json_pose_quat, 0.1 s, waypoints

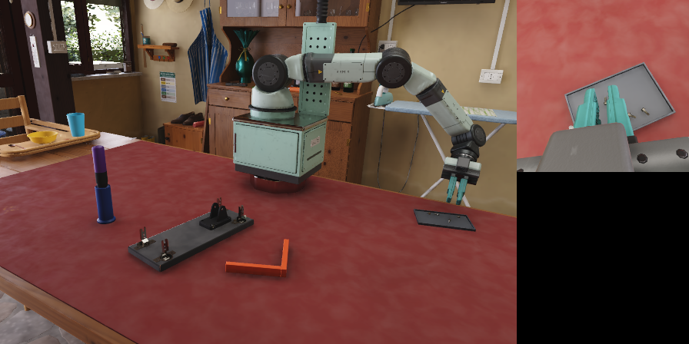R -19 555 830, 78 -1 -63, 3 -100 5, 14. Camera 1125 572 1240, -82 -47 -33, -51 86 2
{"arm": {"position": [-0.019, 0.555, 0.830], "rotation": [0.014, 0.902, 0.024, 0.431], "gripper": 0.014}}

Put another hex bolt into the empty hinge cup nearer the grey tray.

{"arm": {"position": [-0.017, 0.555, 0.827], "rotation": [0.005, 0.900, 0.007, 0.437]}}
